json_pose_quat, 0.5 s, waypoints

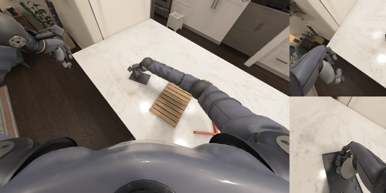R 609 61 4, -8 16 -98, 90 44 0, 0, tips 18 41 106, 19 53 107, 7 45 63, -10 43 56, -22 42 51. L 470 331 273, 0 0 -100, -98 -21 0, 18, tips 17 -24 106, 17 -70 108, 6 -44 74, -10 -40 66, -22 -39 59. Base. Camera 114 -1 597, 46 -1 -89, -2 -100 0
{"right": {"position": [0.609, 0.061, 0.004], "rotation": [0.074, -0.527, -0.845, -0.047], "gripper": 0.000, "thumb": [0.018, 0.041, 0.106], "index": [0.019, 0.053, 0.107], "middle": [0.007, 0.045, 0.063], "ring": [-0.010, 0.043, 0.056], "little": [-0.022, 0.042, 0.051]}, "left": {"position": [0.470, 0.331, 0.273], "rotation": [0.001, 0.778, -0.629, 0.001], "gripper": 0.018, "thumb": [0.017, -0.024, 0.106], "index": [0.017, -0.070, 0.108], "middle": [0.006, -0.044, 0.074], "ring": [-0.010, -0.040, 0.066], "little": [-0.022, -0.039, 0.059]}, "base": [0.000, 0.000, 0.000]}

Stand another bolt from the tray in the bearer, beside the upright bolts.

{"right": {"position": [0.609, 0.059, 0.026], "rotation": [0.074, -0.523, -0.848, -0.045], "thumb": [0.019, 0.046, 0.103], "index": [0.020, 0.049, 0.105], "ring": [-0.010, 0.042, 0.056], "little": [-0.021, 0.042, 0.051]}, "left": {"rotation": [0.001, 0.778, -0.628, 0.001], "index": [0.017, -0.069, 0.108], "ring": [-0.010, -0.040, 0.065], "little": [-0.021, -0.039, 0.059]}}
